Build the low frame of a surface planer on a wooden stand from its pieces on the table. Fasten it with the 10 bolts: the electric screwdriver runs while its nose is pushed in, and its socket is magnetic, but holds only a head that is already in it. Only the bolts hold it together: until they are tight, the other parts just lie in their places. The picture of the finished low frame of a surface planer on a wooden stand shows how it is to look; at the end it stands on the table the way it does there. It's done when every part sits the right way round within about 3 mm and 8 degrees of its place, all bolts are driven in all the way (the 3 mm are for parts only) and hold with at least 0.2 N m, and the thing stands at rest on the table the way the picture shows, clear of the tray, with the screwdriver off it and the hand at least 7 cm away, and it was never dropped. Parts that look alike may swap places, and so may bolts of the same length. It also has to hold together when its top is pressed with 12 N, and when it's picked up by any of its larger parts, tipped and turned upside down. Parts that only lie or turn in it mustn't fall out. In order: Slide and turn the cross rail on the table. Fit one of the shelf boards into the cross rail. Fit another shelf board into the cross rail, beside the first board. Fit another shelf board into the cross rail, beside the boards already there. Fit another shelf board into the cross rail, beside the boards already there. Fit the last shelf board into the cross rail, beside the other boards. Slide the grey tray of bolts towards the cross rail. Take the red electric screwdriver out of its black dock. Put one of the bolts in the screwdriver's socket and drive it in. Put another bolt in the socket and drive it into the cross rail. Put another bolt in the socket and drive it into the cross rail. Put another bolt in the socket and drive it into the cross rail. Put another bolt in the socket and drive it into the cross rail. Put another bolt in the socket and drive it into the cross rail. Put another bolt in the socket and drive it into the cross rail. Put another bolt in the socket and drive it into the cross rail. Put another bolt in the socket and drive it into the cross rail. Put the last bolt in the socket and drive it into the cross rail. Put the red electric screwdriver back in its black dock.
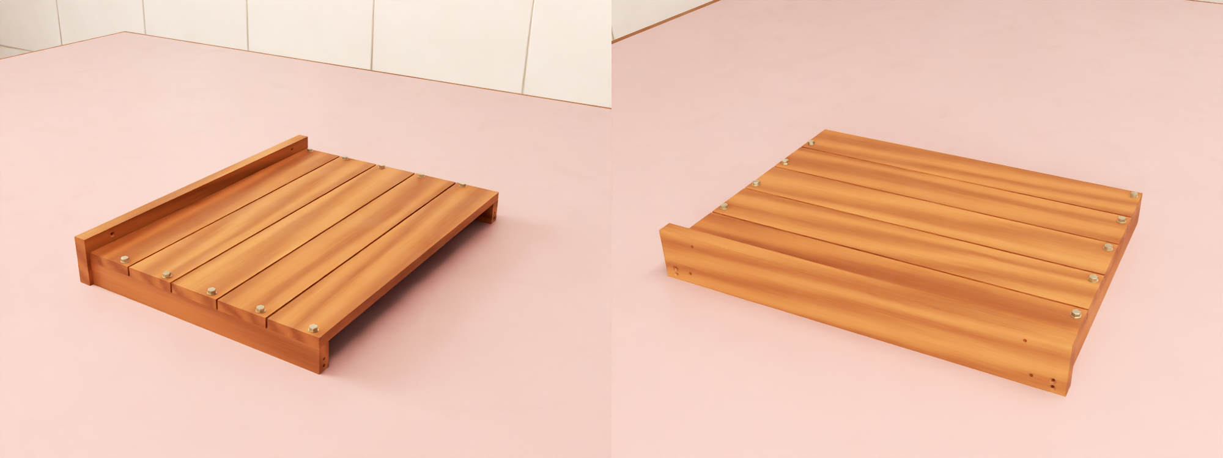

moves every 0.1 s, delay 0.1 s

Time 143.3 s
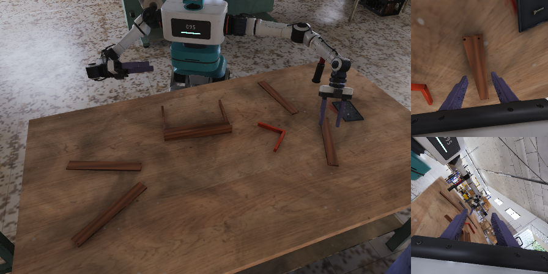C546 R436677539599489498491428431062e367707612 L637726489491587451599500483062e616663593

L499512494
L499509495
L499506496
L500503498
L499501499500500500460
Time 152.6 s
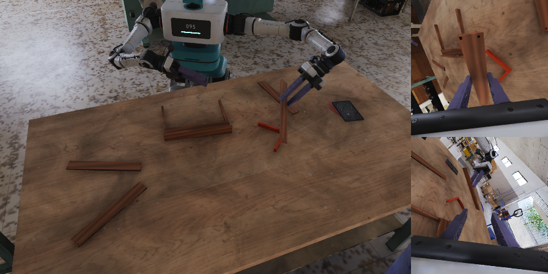C546 R501675504591519462490422438062e388691580 L579694495432571481570570513041e609655581

R536499479491505501500 L460480506508497516500
R527499484492503501500 L460479505508498516500
R517500490494502501500 L462479505508498516500
R508501494497502500500 L463478505508497516500
L463477507508497516500
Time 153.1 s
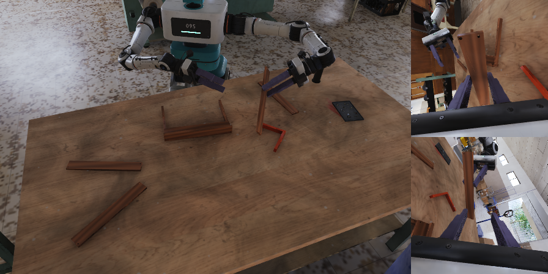C546 R516674496588515455489414450062e403688573 L557682499415551487546584529041e610656582

R500501500 L462477508508497516500
L462478506508497516500
L466481503507497514500
L470483501507498513500
L479487501505498510500
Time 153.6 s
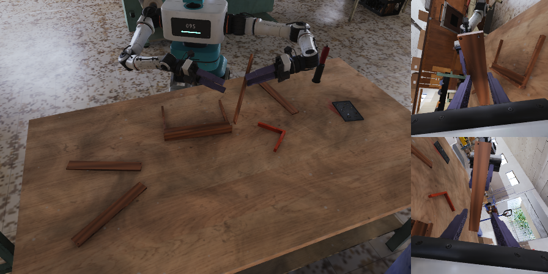C546 R516674495587515454488414450062e403689573 L537670502405527488519587545041e611659584

L487492501503498506500
L494494501501499503500
hold
hold
hold
hold
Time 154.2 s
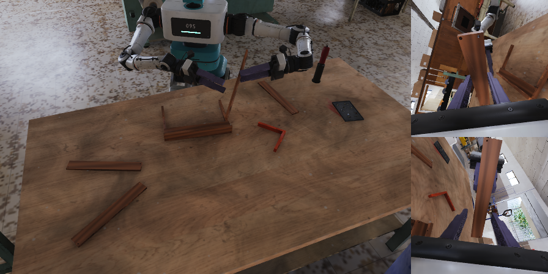C546 R516674495587515454488414450062e403689573 L532667502403520487511586549041e612662584

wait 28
R501500499
R503500497
R507500495
R511500494
R514500492 L500500500500500501500
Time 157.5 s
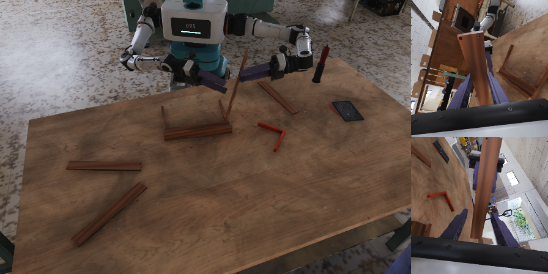C546 R519675494587515454488414450062e405688572 L532667502403520487512586549041e612662584

R515499491
R514499492
R511500494
R508501495500500500500
R507502496
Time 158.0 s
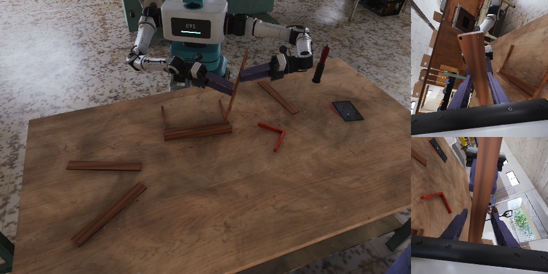C546 R526674490588515454489414450062e414687570 L532667502403519487511586549041e612663584

R505502497
R504501498
hold
R501500500
R500500500499500500460
R500500500500500500460
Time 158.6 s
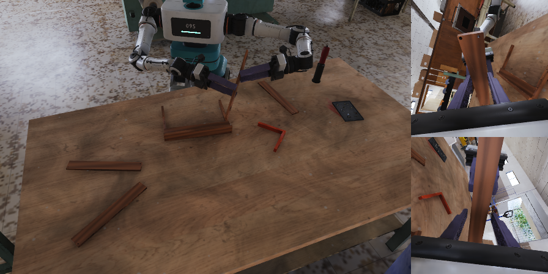C546 R528675488588515454489414450062e417687570 L532667502403519487511586549041e612663584

R500500500500500500460
hold
R500500500500500500460
R500499500500500500490
R500499500500500500490
R500500500500500500490
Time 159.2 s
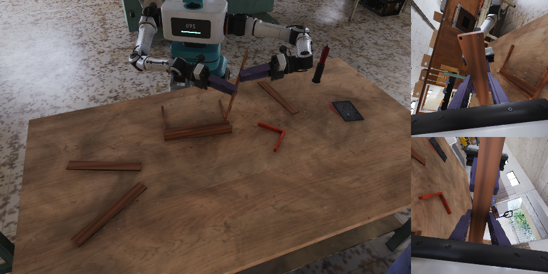C546 R528675488588515454489414451041e417687570 L532667502403519487511587549041e612663584

hold
hold
hold
hold
hold
hold
hold
hold
hold
L500500501
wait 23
L500500500500501499521
hold
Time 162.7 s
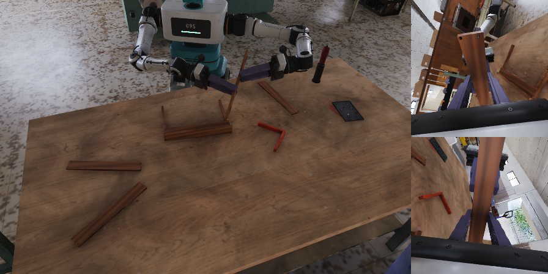C546 R528675489588515454489414451041e417687570 L532667502403519487511587549041e612663584

hold
L500501501501500500500
hold
L500500500500500500500
hold
L502499500
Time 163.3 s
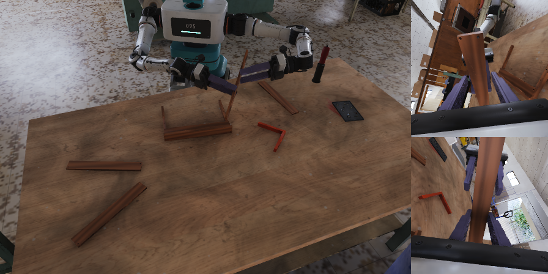C546 R528675488588515454489414451041e417687570 L532667502403520488511586549062e612663584

L505498500
L509498501
L513498502
R499500500 L520497501
R496501500501501501500e494495499 L525496502
